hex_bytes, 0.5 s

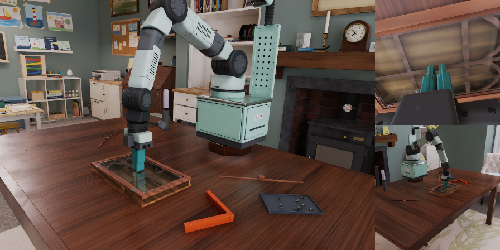R -153 350 809, 0 100 0, -70 0 72, 7. Camera 395, 1 25 97, 100 -3 0

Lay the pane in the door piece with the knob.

7F67DD8098037FE7F3FFF
